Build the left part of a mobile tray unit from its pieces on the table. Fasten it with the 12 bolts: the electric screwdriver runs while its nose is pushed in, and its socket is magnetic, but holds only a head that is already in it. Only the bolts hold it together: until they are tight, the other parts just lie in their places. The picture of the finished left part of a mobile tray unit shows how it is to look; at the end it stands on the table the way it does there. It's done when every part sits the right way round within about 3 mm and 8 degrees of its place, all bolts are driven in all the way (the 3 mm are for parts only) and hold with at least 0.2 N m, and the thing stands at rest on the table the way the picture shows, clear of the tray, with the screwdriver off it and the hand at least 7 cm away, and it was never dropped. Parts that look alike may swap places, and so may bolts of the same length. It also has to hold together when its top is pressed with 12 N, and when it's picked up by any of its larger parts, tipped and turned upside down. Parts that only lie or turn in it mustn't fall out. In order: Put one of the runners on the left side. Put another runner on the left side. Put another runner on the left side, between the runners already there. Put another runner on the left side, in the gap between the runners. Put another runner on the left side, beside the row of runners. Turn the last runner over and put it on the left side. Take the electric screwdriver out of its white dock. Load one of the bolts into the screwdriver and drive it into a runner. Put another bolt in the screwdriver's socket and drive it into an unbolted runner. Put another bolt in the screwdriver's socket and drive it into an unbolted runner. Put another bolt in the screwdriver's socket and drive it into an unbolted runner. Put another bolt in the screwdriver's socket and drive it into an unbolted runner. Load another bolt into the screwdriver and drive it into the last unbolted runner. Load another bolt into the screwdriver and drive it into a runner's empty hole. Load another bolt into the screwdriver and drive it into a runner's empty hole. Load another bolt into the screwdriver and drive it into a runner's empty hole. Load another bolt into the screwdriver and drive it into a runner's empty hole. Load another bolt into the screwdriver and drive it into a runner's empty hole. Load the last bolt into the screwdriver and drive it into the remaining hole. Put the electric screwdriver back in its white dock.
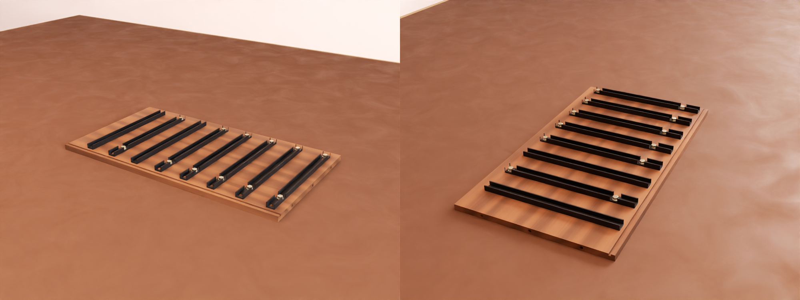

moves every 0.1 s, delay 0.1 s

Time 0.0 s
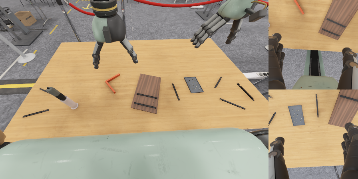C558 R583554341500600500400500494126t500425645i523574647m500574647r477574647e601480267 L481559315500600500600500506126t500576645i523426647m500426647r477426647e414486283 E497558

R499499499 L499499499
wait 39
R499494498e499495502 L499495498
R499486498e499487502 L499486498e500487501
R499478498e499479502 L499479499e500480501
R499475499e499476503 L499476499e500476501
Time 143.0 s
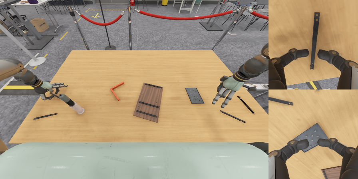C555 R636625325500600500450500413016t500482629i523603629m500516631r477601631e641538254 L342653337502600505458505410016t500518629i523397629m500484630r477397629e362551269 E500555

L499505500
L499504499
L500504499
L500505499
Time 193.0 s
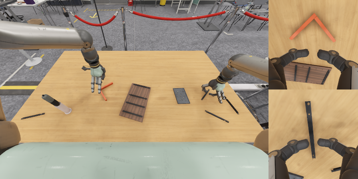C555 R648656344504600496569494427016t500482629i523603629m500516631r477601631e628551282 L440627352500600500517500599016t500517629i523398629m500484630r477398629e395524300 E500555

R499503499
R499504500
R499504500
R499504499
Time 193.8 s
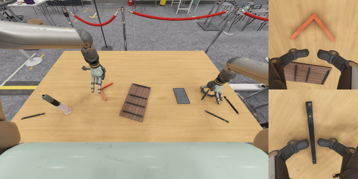C555 R648660345504600496569495428016t500482629i523603629m500516631r477601631e627553283 L440627352500600500517500599016t500517629i523398629m500484630r477398629e395524300 E500555

R499498499
hold
hold
hold
hold
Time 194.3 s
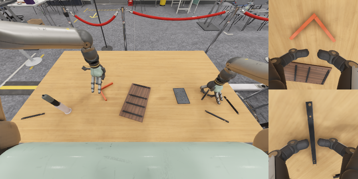C555 R648660345504600496569495428016t500482628i523603629m500516631r477601631e627554283 L440627352500600500517500599016t500517629i523398629m500484630r477398629e395524300 E500555

hold
R499499499
hold
hold
hold
Rt500500501
hold
hold
hold
hold
hold
hold
Rt500499501
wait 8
R499498498
hold
R499498499t500499500
Rt500501500m500499500r500502498
R499498499t500505500m500495500
hold
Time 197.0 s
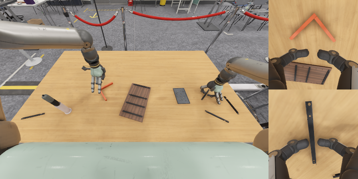C555 R648660344504600496569495428016t500482629i523603629m500516631r477600631e627553283 L440627352500600500517500599016t500517629i523398629m500484630r477398629e395524300 E500555

Rt500505500m500495500
Rt500504500m500495500
Rt500504500m500495500
Rt500499499m500499499
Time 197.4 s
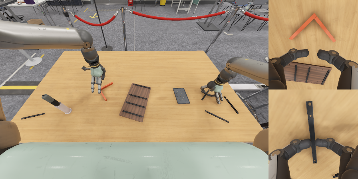C555 R648660344504600496569495428007t500487629i523603629m500511631r477600632e628553283 L440627352500600500517500599016t500517629i523398629m500484630r477398629e395524300 E500555

Rt500501498i500498502m500496497r500501499
Rt500502497i500495504m500495496r500499501
Rt500503498i500494505r500497502
Ri500494505m500495498r500497503
Ri500494505r500497502
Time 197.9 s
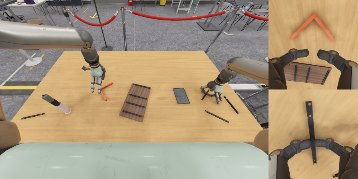C555 R648660344504600496569495428004t500488628i523598633m500509630r477598633e628553283 L440627352500600500517500599016t500517629i523398629m500484630r477398629e395524300 E500555

Ri500495504r500495504
Ri500498501
hold
Rr500500499
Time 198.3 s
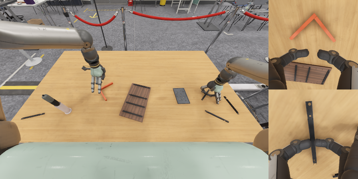C555 R648660344504600496569495428004t500488629i523593637m500509630r477593637e628553283 L440627352500600500517500599016t500517629i523398629m500484630r477398629e395524300 E500555

Ri500497502r500502499
Ri500495503r500500499
Rr500497502
Ri500496502
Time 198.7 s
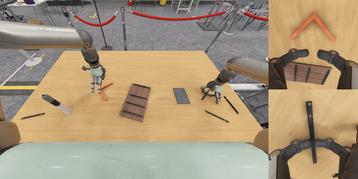C555 R648660344504600496569495428004t500488629i523590639m500509630r477592637e628553283 L440627352500600500517500599016t500517629i523398629m500484630r477398629e395524300 E500555

Rr500495503
Rr500497502
hold
Rt500503498m500494497r500497502
Rt500504498i500495503r500496502
Ri500494503m500493496r500495503
Ri500494504r500494504
Ri500494504r500493504
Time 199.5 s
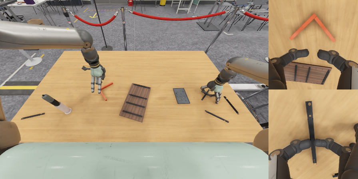C555 R648660344504600496569494428004t500488629i523587640m500509630r477588640e627553283 L440627352500600500517500599016t500517629i523398629m500484630r477398629e395524300 E500555

Ri500493504r500494503
Rr500495503
Rr500494503
Ri500493504
hold
Rr500494503
Ri500494503r500493504
Ri500495503
hold
Rr500494503
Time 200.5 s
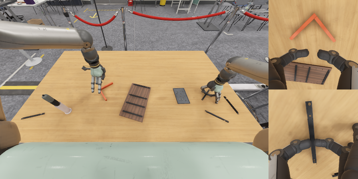C555 R648659344505600495569493428004t500487629i523586641m500509630r477586641e627553283 L440627352500600500517500599016t500517629i523398629m500484630r477398629e395524300 E500555

Ri500496502r500495503
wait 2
R499499500i500495503r500496502
R499498500
R498495500
R498489500i500497502r500495502
R496484499501501500500i500498501r500496502
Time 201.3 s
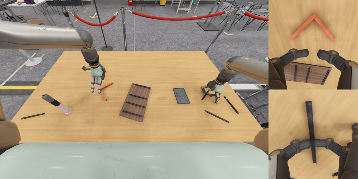C555 R648659345504600496569494428004t500487629i523584643m500509630r477584642e627553283 L440627352500600500517500599016t500517629i523398629m500484630r477398629e395524300 E500555

R491479498501503500500r500496502
R482478499500504500500r500497501
R470482499500506500500
R460486499500508500500i500499500
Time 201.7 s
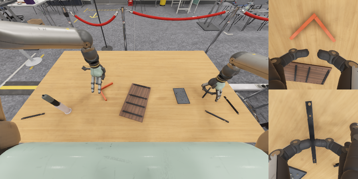C555 R643651345504600497566495425004t500487629i523582644m500509630r477579645e630549280 L440627352500600500517500599016t500517629i523398629m500484630r477398629e395524300 E500555

R453489499500510501500
R449490499500511501500i500498500
R446491499499512500500i500497501
R445491500499512500500e488491516
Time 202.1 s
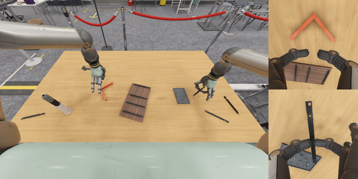C555 R624646344503600496555495417004t500487629i523580644m500509630r477578645e630547279 L440627352500600500517500599016t500517629i523398629m500484630r477398629e395524300 E500555

R445492500500511500500
R446492499500511500500e486493518
R448494500500512501500e482490521
R447495501500512501500
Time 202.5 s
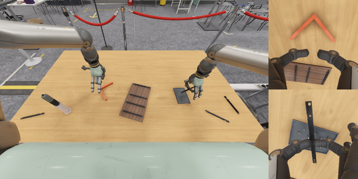C555 R601643345503600496540495409004t500487629i523578645m500509630r477578645e626544285 L440627352500600500517501599016t500517629i523398629m500484630r477398629e396524300 E500555

R448494499500512500500
R447493499500512501500e476491523
R448496500500511501500
R448498501500511500500
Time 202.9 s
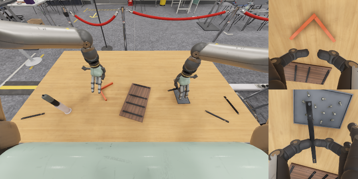C555 R578641345501600495523495403004t500487629i523578645m500509630r477578645e618541293 L440628352500600500517500599016t500517629i523398629m500484630r477398629e395524300 E500555

R448501500500512500500e469503524
R446501500500512501500
R446500499500511501500e465500522
R447501499500511500500e461496522
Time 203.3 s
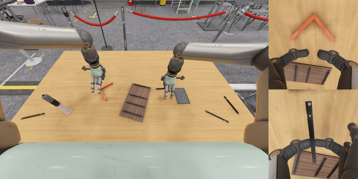C555 R555641345501600495505495400004t500487629i523578645m500509630r477578645e605540303 L440627352500600500517500599016t500517629i523398629m500484630r477398629e396524300 E500555

R447503500500512500500
R448505500500512501500
R448506499500511501500
R451506499500511500500e459508514
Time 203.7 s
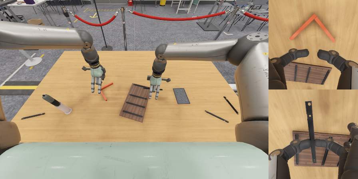C555 R532643345500600495488495401004t500487629i523578645m500509630r477578645e589542312 L440628352500600500517500599016t500517629i523398629m500484630r477398629e396525300 E500555

R457509499500510500500
R465511499501507500500
R477514499501505500500
R486513500
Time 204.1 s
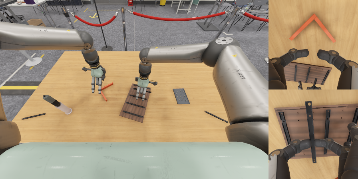C555 R513649345499600495474495404004t500487629i523578645m500509630r477578645e573547316 L440629352500600500517500599016t500517629i523398629m500484630r477398629e396525300 E500555

R495510500500501501500
R500507499
hold
R501500499
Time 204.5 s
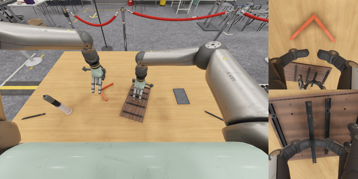C555 R509653345499600495471495404004t500487629i523578645m500509630r477578645e569551317 L440629352500600500517500599016t500517629i523398629m500484630r477398629e396525300 E500555

hold
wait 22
R501501498m500495497
R501504498t500503499i500501500m500496498r500501500
R501507499i500503499r500503499
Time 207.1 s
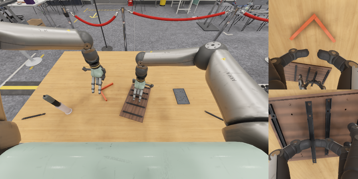C555 R509654345499600495471495404004t500487629i523578645m500509630r477578645e569551317 L440629352500600500517500599016t500517629i523398629m500484630r477398629e396525300 E500555

R501509499501500501500t500502499i500504498r500504498
R501508499i500505497m500497499r500505497
R500505499i500505497r500505497
R500502499i500505497r500505497
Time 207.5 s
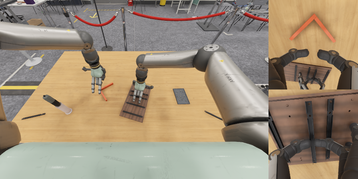C555 R509658345498600496471495404004t500487629i523582643m500509630r477582643e570553317 L440629352500600500517500599016t500517629i523398629m500484630r477398629e396525300 E500555

Ri500504498r500504498
Ri500504498r500504498
hold
Ri500502499m500498499r500502499
hold
Ri500501499r500502499
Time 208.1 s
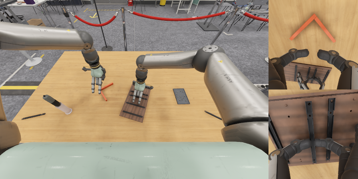C555 R509658345498600496471495404004t500488629i523590639m500509630r477589639e569554317 L440629352500600500517500599016t500517629i523398629m500484630r477398629e396525300 E500555

hold
hold
hold
Ri500501500
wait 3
Ri500500499
hold
Ri500500499
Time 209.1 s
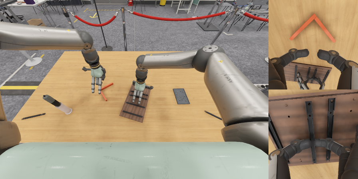C555 R509658345498600496471495404004t500488629i523590638m500509630r477591638e569554317 L440629352500600500517500599016t500517629i523398629m500484630r477398629e396525300 E500555

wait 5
Ri500500501
hold
hold
hold
hold
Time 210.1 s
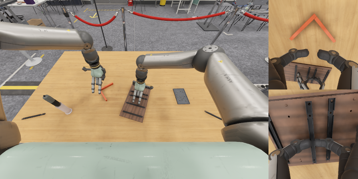C555 R509658345498600496471495404004t500488629i523591638m500509630r477591638e569554317 L440629352500600500517500599016t500517629i523398629m500484630r477398629e396525300 E500555

R501500499
R501501499
R501502499
R500502499
hold
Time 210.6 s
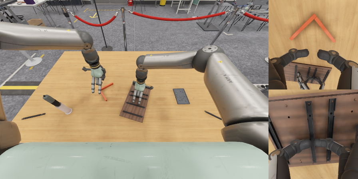C555 R509659345498600496471495404004t500488629i523591639m500509630r477591638e569554317 L440629352500600500517500599016t500517629i523398629m500484630r477398629e396525300 E500555

R500501499
hold
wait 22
Rt500501500m500499500
Rt500499500m500499500
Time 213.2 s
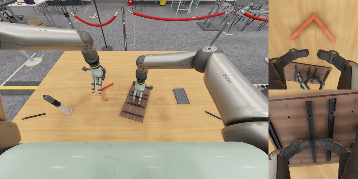C555 R509659345498600496471495404004t500488629i523591638m500509630r477591638e569554317 L440629352500600500517500599016t500517629i523398629m500484630r477398629e396525300 E500555

Rt500498500i500502499m500502500r500502499
Rt500497500i500504497m500504500r500504497
Ri500505497r500505497
Ri500506495m500503500r500506495
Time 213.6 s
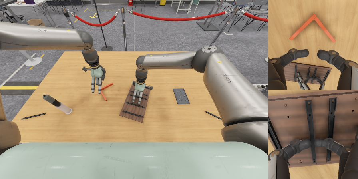C555 R509660345498600496471495404007t500486629i523593637m500510630r477593637e569555317 L440629352500600500517500599016t500517629i523398629m500484630r477398629e396525300 E500555

Ri500506495r500506495
Ri500506495r500505495
Rr500504496
Rr500503498
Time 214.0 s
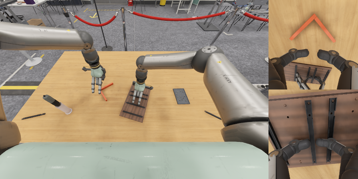C555 R509660345498600496471495404011t500485629i523599632m500513631r477599632e569555317 L440629352500600500517500599016t500517629i523398629m500484630r477398629e396525300 E500555

R501498499i500501499
R501496499i500501499
R501492499t500497500m500503500
R501487499
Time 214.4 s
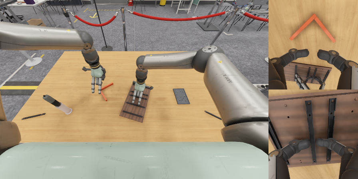C555 R509659345498600496471495404011t500485629i523602630m500513631r477603629e569554317 L440629352500600500517500599016t500517629i523398629m500484630r477398629e396525300 E500555

R501482499t500498500
R501480499
R501485499
R501493499
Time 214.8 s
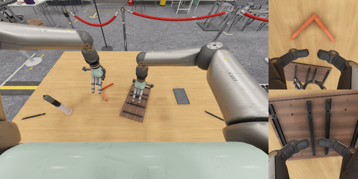C555 R509652345498600496471496404016t500483629i523602629m500516631r477602630e571551317 L440629352500600500517500599016t500517629i523398629m500484630r477398629e396525300 E500555

hold
hold
hold
hold
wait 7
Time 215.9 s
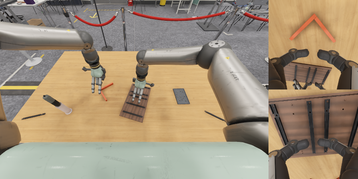C555 R510651345498600496471495404016t500483629i523602629m500516631r477602630e571550317 L440629352500600500517500599016t500517629i523398629m500484630r477398629e396525300 E500555

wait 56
R504499499500502500500
R509498498500506500500
R518497496500512500500
R528497494500519500500
R538495493500525500500
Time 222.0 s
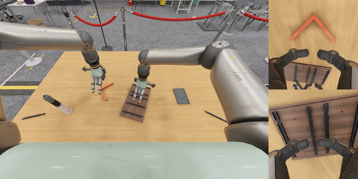C555 R513650345498600496462495407016t500483629i523602629m500516631r477602630e575550316 L440629352500600500517500599016t500517629i523398629m500484630r477398629e396525300 E500555

R545494492500530500500e542493487
R548494492500533500500e542488484
R549494492499534500500
R548494492499533500500
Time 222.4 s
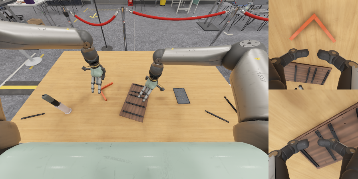C555 R532647342496600498426496432016t500483629i523602629m500516631r477602630e593546310 L440627352500600500517501599016t500517629i523398629m500484630r477398629e396524300 E500555

R548494492500533500500
R549492492500534500500e538498473
R548492492500533500500 Le503498503
R549493492500534500500e532500472
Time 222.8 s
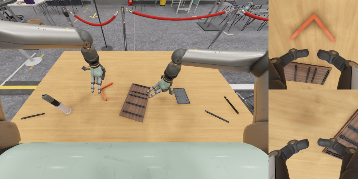C555 R552644339495600500403495477016t500483629i523602629m500516631r477602630e611545299 L440627352500600500517500599016t500517629i523398629m500484630r477398629e395524300 E500555

R549495493500534500500 Le502499503
R549498491499533500500e526504470
R547496492499533500500
R546494493500533499500
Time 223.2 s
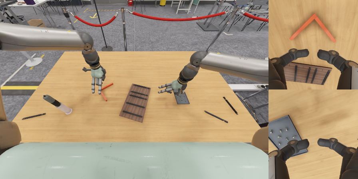C555 R571645337495600502403495522016t500483629i523602629m500516631r477602630e626549285 L440630352500600499517501599016t500517629i523398629m500484630r477398629e396526301 E500555

R547497490500533499500
R547496492500534500500
R547498493500534500500
R547499493500533500500
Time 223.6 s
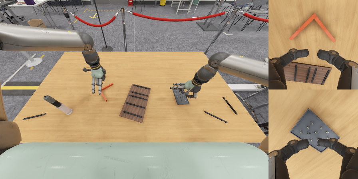C555 R592644333497600504426495567016t500483629i523602629m500516631r477602630e635550272 L440630352500600500517500599016t500517629i523398629m500484630r477398629e396526301 E500555

R549498493500534500500
R548498493500533499500
R547499493500533499500
R548500493500533500500
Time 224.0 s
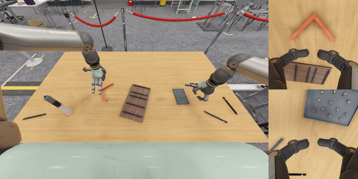C555 R616644331499600505474495596016t500483629i523602629m500516631r477602630e639551261 L440630352500600500517500599016t500517629i523398629m500484630r477398629e395526301 E500555

R549501492500534500500
R547502491500533499500
R547501491500533499500
R547501492501533499500
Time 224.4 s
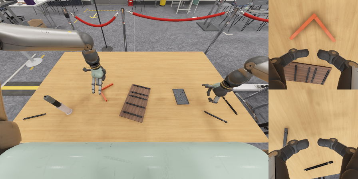C555 R637644328501600504525496597016t500483629i523602629m500516631r477602630e641552255 L440630352500600500517500599016t500517629i523398629m500484630r477398629e395526301 E500555

R547501492501533499500
R549502492500534499500
R548502493500534500500
R547501494500533499500
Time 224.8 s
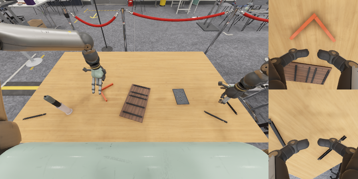C555 R659646325504600503569495572016t500483629i523602629m500516631r477602630e642553254 L440630352500600500517500599016t500517629i523398629m500484630r477398629e395526301 E500555

R546502494500532499500e494501520
R541505493500529499500
R535507494501525499500
R523513495500518499500
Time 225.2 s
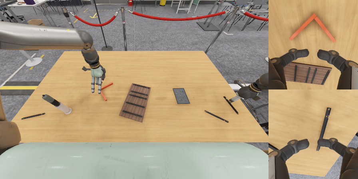C555 R679645322504600501595495532016t500483629i523602629m500516631r477602630e639551261 L439628352500600500517501599016t500517629i523398629m500484630r477398629e395525300 E500555

R514517496500510499500
R506515499500504499500
R501512499
R499507499
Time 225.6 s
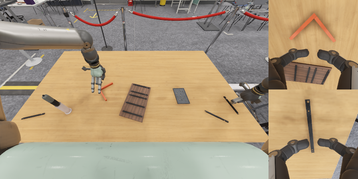C555 R686651321505600500599495514016t500483629i523602629m500516631r477602630e636556268 L439628352500600500517500599016t500517629i523398629m500484630r477398629e395525300 E500555

hold
R498499499
hold
hold
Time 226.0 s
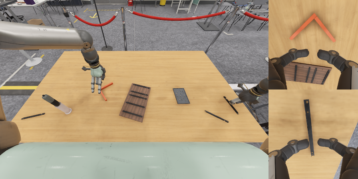C555 R686654321505600500599495514016t500483629i523602629m500516631r477602630e636557269 L439628352500600500517500599016t500517629i523398629m500484630r477398629e395525300 E500555

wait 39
R499499499
R499501499
R498502499
R497503499
